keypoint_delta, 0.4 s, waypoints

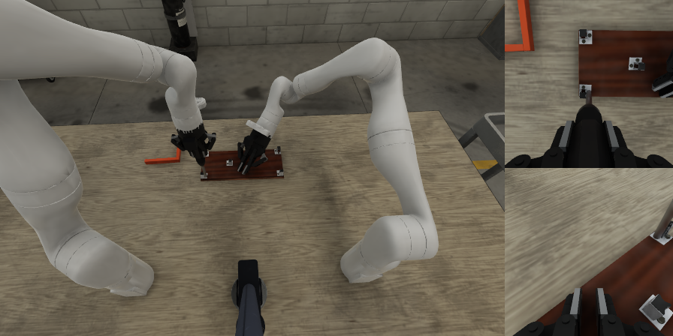R -30 774 511, -47 61 -63, -80 0 60, 13. L -173 639 482, 0 100 5, 100 0 5, 28. Camera 813, 0 84 55, 100 0 0

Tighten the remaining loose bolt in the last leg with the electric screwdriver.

R501502500500502500500502500 L501491500471501498527501501
